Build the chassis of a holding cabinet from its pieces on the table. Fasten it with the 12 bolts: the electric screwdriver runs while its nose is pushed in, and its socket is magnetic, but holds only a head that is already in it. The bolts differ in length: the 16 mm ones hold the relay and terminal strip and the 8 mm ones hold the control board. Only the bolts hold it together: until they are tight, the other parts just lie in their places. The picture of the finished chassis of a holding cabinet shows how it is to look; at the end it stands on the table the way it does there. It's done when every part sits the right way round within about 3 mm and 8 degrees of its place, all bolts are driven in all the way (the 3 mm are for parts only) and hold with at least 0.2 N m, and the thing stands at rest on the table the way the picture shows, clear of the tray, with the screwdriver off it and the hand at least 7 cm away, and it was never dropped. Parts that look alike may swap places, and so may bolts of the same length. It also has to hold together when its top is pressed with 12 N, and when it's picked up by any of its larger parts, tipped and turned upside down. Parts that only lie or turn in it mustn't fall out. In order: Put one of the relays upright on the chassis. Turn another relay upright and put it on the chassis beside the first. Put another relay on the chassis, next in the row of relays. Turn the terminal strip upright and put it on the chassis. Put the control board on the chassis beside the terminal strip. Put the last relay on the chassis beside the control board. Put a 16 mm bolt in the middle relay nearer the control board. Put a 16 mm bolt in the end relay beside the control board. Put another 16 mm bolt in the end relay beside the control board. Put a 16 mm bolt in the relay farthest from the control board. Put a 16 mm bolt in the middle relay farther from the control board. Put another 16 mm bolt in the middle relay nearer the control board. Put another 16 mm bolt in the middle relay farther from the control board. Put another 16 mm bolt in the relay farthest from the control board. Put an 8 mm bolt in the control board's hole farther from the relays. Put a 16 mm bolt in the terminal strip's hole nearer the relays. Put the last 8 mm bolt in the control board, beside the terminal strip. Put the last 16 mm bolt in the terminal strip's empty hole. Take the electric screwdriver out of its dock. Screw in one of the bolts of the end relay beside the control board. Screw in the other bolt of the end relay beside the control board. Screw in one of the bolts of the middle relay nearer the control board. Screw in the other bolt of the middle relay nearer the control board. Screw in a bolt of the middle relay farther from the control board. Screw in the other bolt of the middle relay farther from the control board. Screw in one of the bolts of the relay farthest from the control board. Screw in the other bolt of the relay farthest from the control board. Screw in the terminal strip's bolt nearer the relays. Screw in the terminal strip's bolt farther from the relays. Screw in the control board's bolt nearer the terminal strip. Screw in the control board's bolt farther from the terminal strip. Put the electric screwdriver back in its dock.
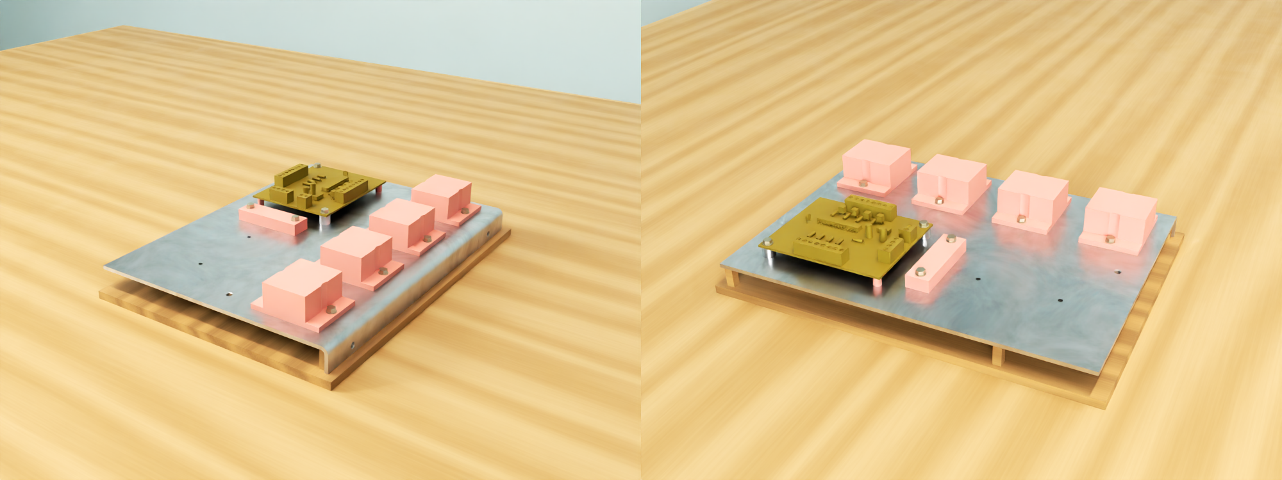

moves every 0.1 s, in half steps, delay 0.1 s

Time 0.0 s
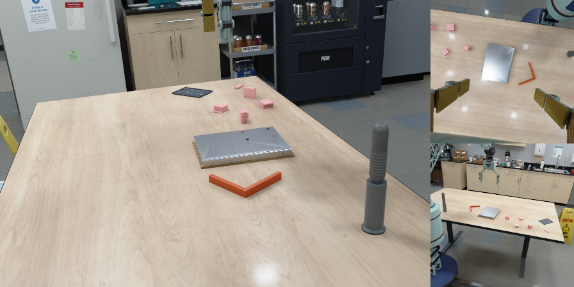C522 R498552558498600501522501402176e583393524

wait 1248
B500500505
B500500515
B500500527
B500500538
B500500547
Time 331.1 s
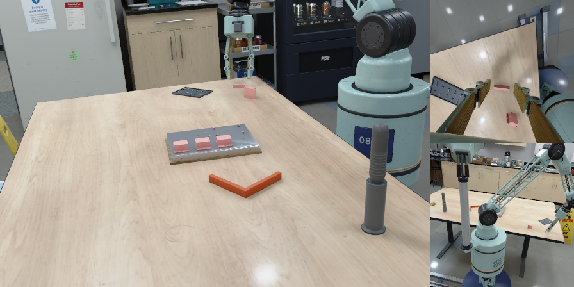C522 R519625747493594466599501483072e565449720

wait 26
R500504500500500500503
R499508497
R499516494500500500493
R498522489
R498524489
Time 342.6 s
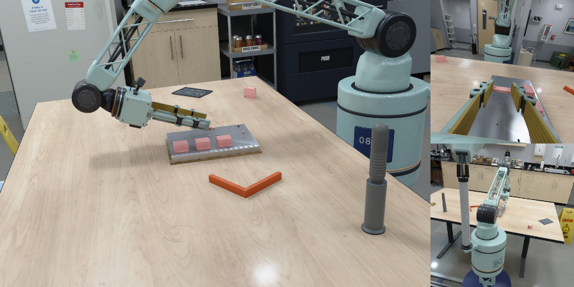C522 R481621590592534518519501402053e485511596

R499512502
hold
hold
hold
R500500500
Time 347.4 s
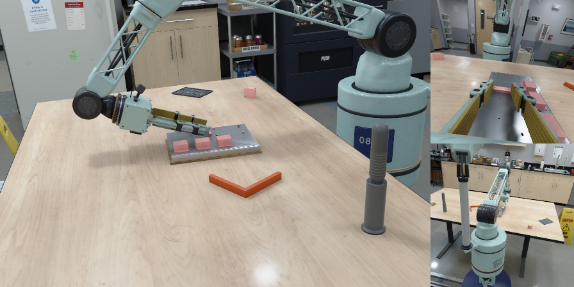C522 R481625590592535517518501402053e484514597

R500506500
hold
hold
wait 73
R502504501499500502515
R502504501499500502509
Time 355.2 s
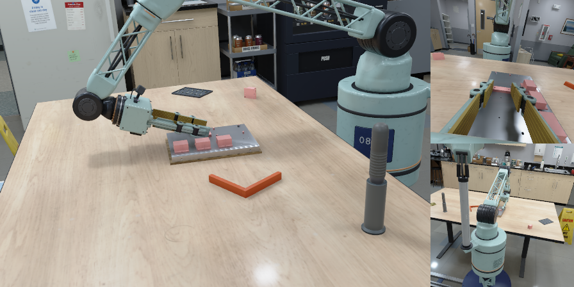C522 R481625590592534517518501402053e484514597

hold
hold
hold
hold
hold
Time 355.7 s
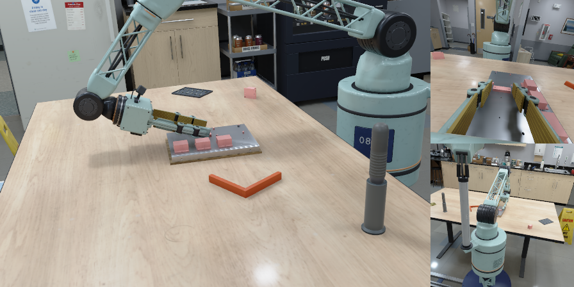C522 R481626590592535517518501402063e484514597

R500494500
R500486500
R500470500
R498458499
R498450499
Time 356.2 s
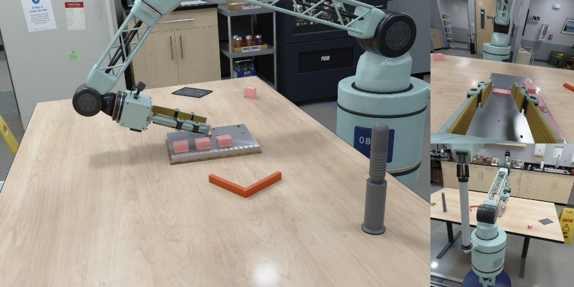C522 R481622590592535517518501402062e485512597

R498450499
R500462500
R500476500
R500488500
hold
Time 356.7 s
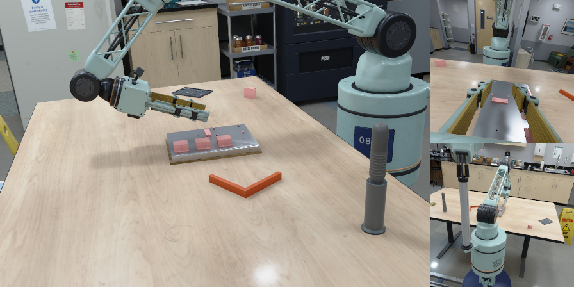C522 R481612590592536517518501402062e488504598

hold
hold
hold
hold
hold
B504503500
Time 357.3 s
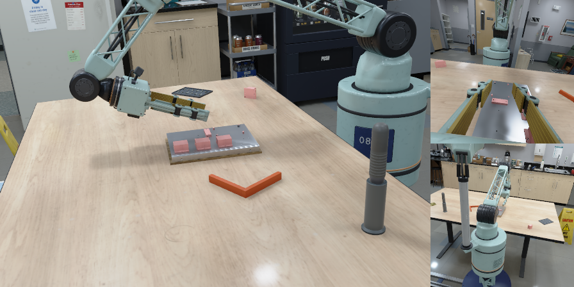C522 R481612590592535517518501402062e488504598

B513510500
B526520500
B537529500
B544535500
B546537500
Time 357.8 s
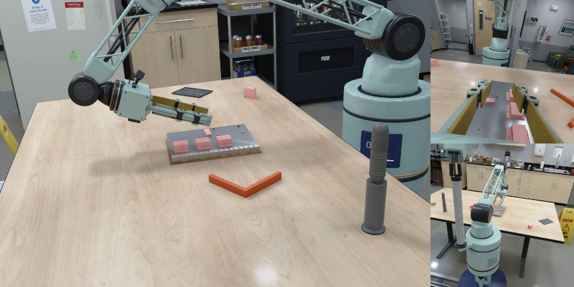C522 R485612573592535517517501402062e491504581

B543535500
B536529500
B525519500
B511509499
hold
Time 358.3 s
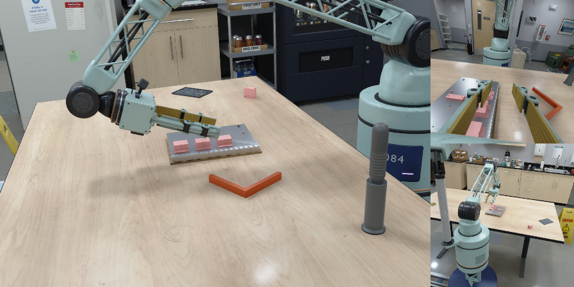C522 R490612553592535518519501402062e496504560

hold
hold
hold
hold
hold
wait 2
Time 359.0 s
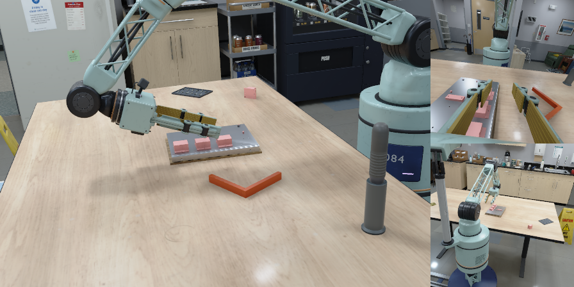C522 R489612554592535517518501402062e496504562

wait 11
R501500498
R505500492499498502500
R509498478500496504505
R516496456499492509500
R523496437499488513500
R531494418495486518500
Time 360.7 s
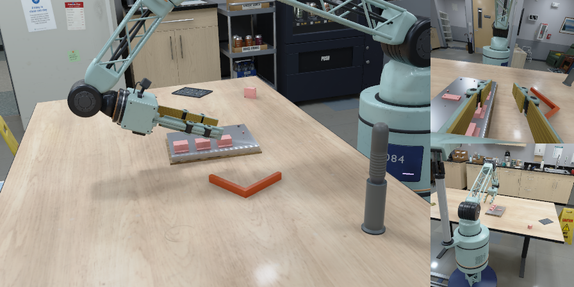C522 R491612550591538519520501402068e498502558

R534494408494484520503
R536494402493482522500
R539494401493484522500
R540492400492484521500
R539494401490484520505
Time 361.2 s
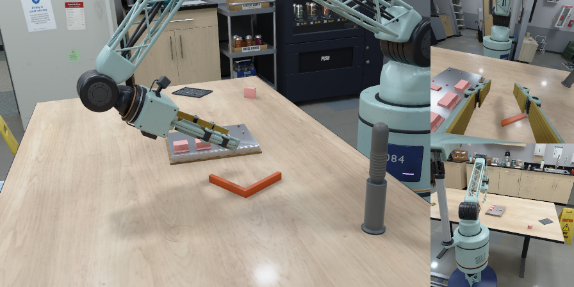C522 R500610527580552530535502406070e512489538

R540496400489484521500
R540496403489484521504
R542496401487484520500
R542498401488486519503
R542498401487486518500
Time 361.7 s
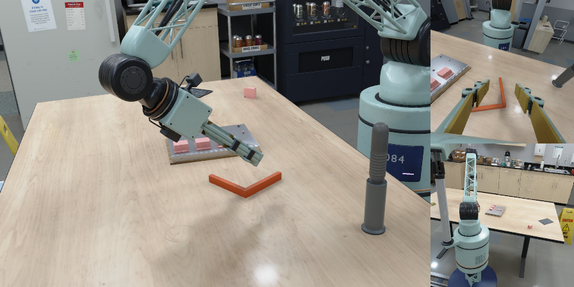C522 R511609501564567538549502413078e530477521

R541500398485484519500
R540500400484484518500
R540500400484484518505
R539504401483484515500
R542504401483484515503
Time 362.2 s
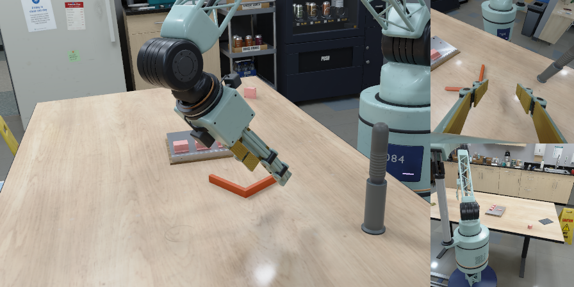C522 R521609476547580539562502422085e548470508

R540506403482484517500
R542506404482484517500
R542506404481484514500
R539508404481484514503
R540510403480482513500
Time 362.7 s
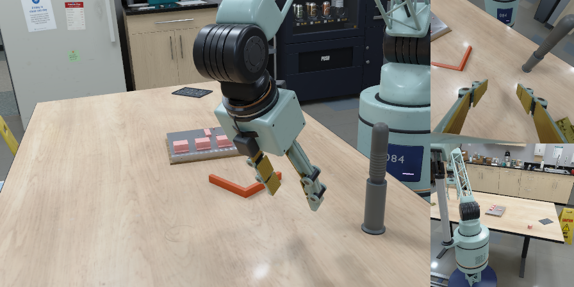C522 R532610450530589534573501432088e564466497

R540510403480482513500
R539510401478482512500
R539510401478484512500
R539512404478484512500
R539516404478484512500
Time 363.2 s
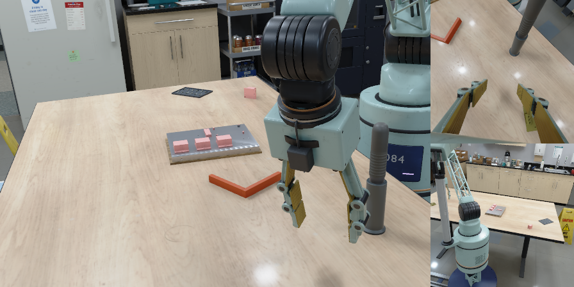C522 R543613425515596524583501445091e578465489

R538516406476482511500
R537516405477482509500
R537516405476482508500
R534518408476484508500
R529524424479486508500
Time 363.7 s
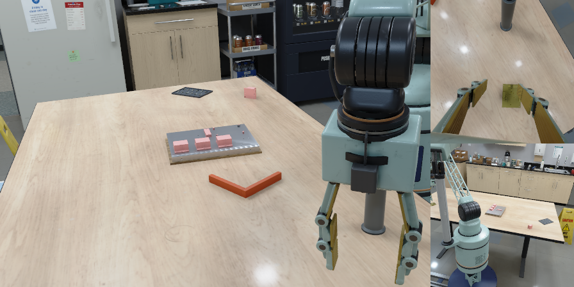C522 R553617401504600509591501459091e589467482

R522530443482490505500
R510532469
R502524489
R498514499
R499506502
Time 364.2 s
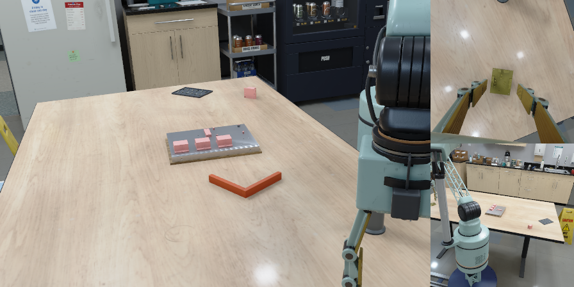C522 R558623388499600499594500466091e593470477

hold
hold
hold
hold
hold
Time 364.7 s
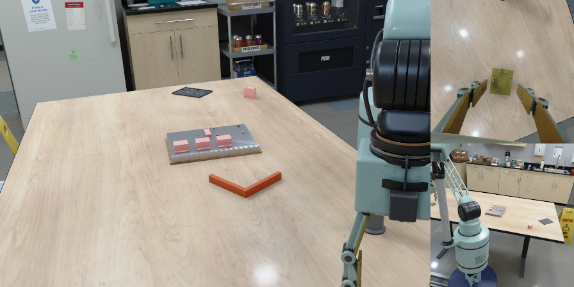C522 R558624388499600498594500465091e593470478

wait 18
R500502500500498500503
R499510502500498500503
R500520504502500501493
R498530506503500499500
R500532504
R498526503
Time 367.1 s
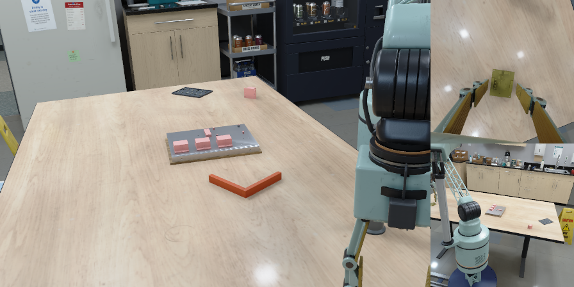C522 R558628389500600499594500466084e592472476

R501516503
hold
hold
hold
R500500500502500501460
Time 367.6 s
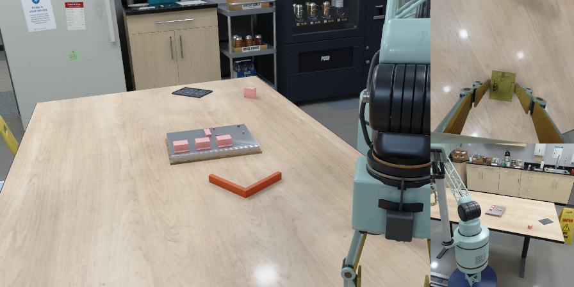C522 R558631389500600499594500466084e591473475

R500500500502500501460
R501500498500500500460
R500500500500500500460
R500500500500500500490
R500500500500500500490
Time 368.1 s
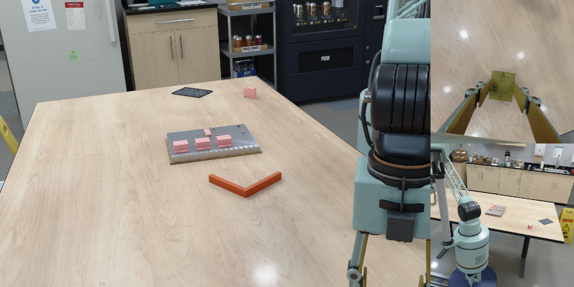C522 R558631389499600500594501466068e591473475

R500500500500500500490
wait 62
R500494500
R500486500
R500470500
R500460500
R502462501
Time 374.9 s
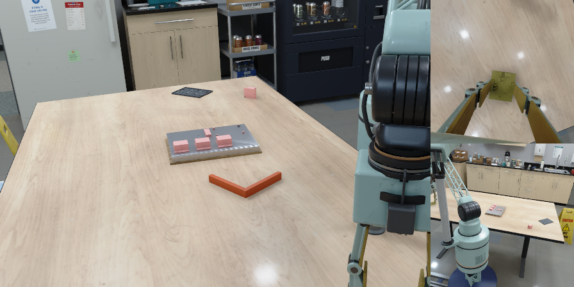C522 R558626389499600500594501466068e592471477

R500474500
R500486500
hold
R500500500
hold
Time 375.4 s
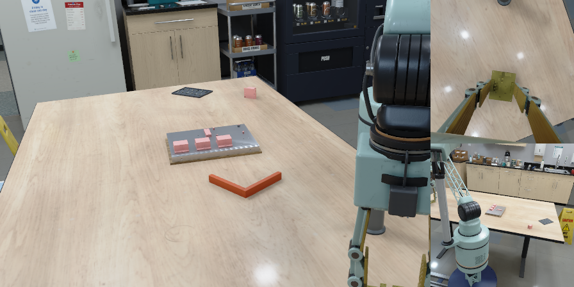C522 R558622390499600500594501466068e593469478

hold
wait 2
B504502500
B513509500
B523518500
B527522500
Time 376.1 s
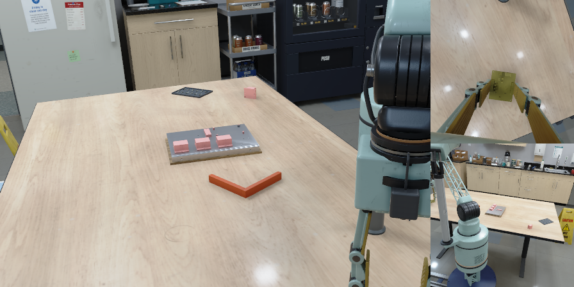C522 R558622386500600499594500466068e593469476

B521517500
hold
hold
hold
hold
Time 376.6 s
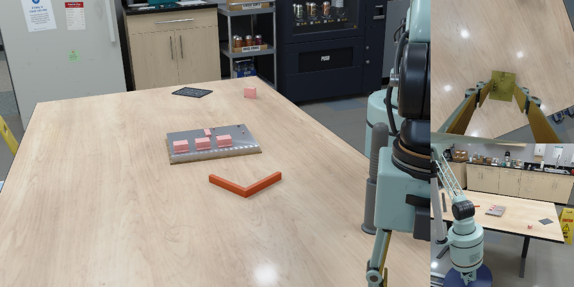C522 R561622377499600500594501466068e596470465

R500500500
hold
hold
hold
hold
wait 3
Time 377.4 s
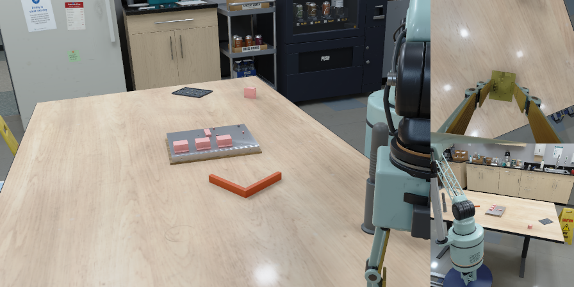C522 R561622377499600500594501466068e595469466

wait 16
R498498506500504500500
R496496514500508500500
R492494528500514500500
R489492540500522500500
R485488554500530500500
R483482565501536498500
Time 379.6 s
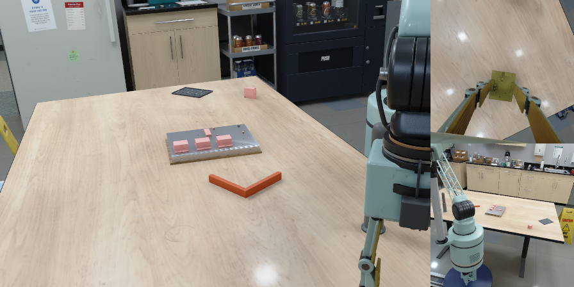C522 R559621382499600500590501457068e595466469

R481484571503538499500
R483484572503540499500
R482486574503540499500
R482484574503538499500
R481484571503538499500
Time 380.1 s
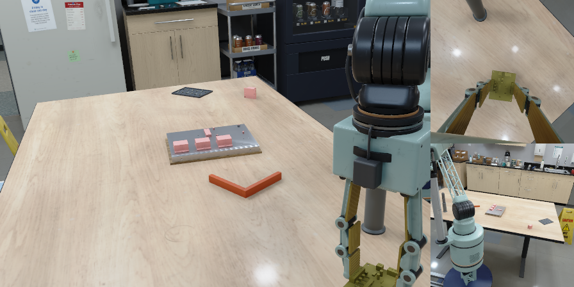C522 R554617400500600499571500429068e592455481

R481484571504540500500
R481484571504540500500
R481486571504540500500
R481486571503538499500
R481486571503538499500
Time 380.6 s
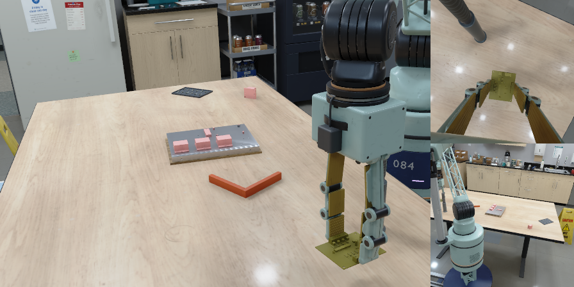C522 R549614418500600499541500409068e590446492

R480486573503540499500
R482486574503540499500
R482488574503540499500
R481488571503538499500
R481490571504538500500
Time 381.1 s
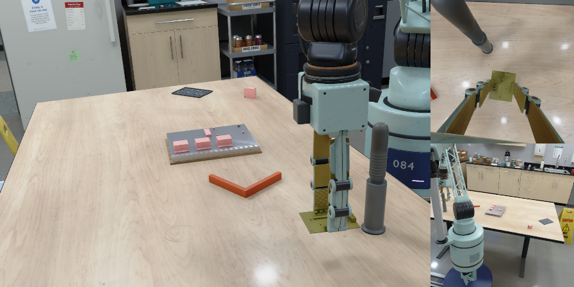C522 R544610437500600499507499400068e588439505

R480490573504540500500
R480492573504540500500
R480492573503540499500
R480492573503538499500
R480490573503540499500
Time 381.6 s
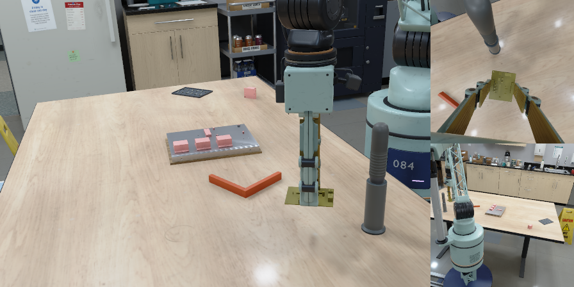C522 R539608455501600499472499404068e586433516

R481492571502540501500
R480492573504540500500
R480494573504538500500
R479494570504538500500
R481496571503540502500
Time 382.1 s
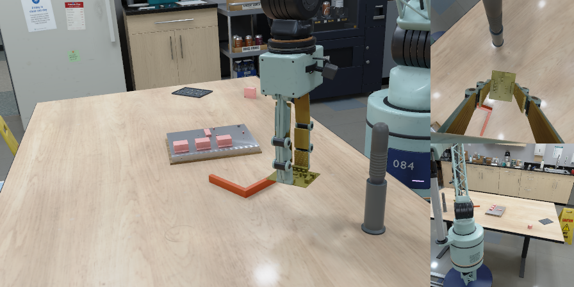C522 R533606474501600499440500420068e585429527

R481498571503540502500
R481496571503538499500
R481496571503538499500
R478498572504540500500
R480500573504540500500
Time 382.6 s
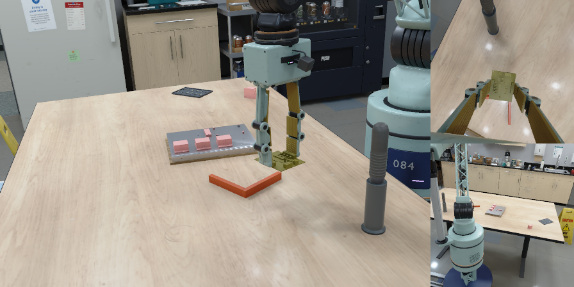C522 R528605492501600499416500446068e583426538

R480500573503540502500
R481500571503538502500
R481500571503538502500
R481502571504540500500
R483502572504540500500
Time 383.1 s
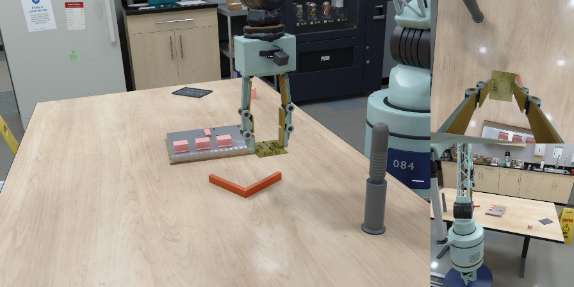C522 R523605513501600498402500482068e581423550

R481504571504540500500
R481502571503538502500
R478504572503538502500
R483504572504540500500
R483504572504540500500
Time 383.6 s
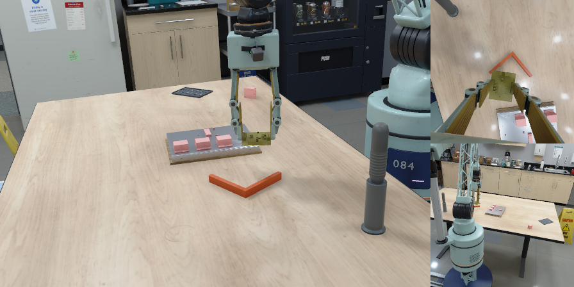C522 R518606532500600498402501518068e578423559

R483504572504540500500
R480506573503540502500
R477508573504540500500
R479508574504538500500
R480508573504538500500
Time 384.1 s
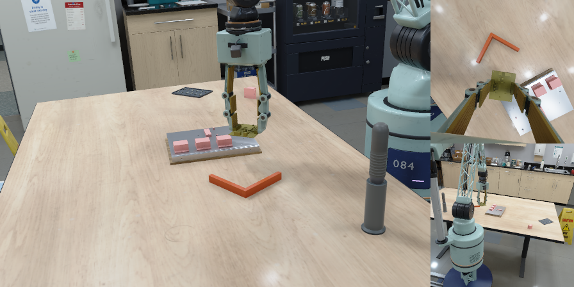C522 R514607549500600498413501549068e575423566

R481508571503540502500
R479510570503540502500
R480510573504540500500
R480512573504540500500
R481510571504538500500
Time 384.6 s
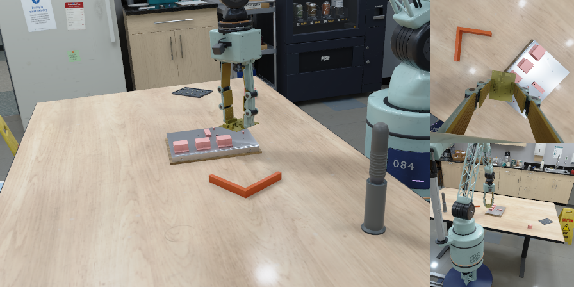C522 R509610567500600498435502576068e571424576

R479510570504538500500
R479508570504540500500
R478510572504540500500
R481512571504538500500
R484526559503530502500
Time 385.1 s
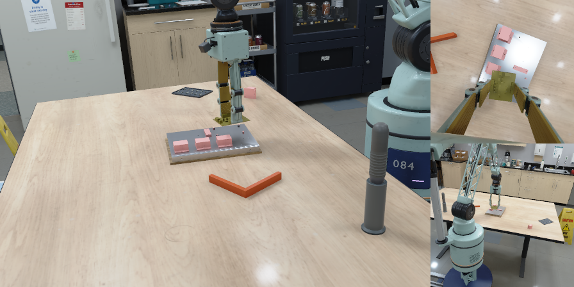C522 R504612586501600498466502594068e566426585

R487540544503522502500
R492542523504512500500
R496532510
R500516500
R499506497501500503500
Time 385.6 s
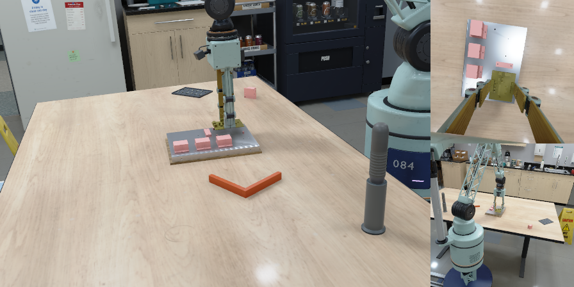C522 R502620595501600499483501599068e557431591

R501500498
hold
hold
hold
hold
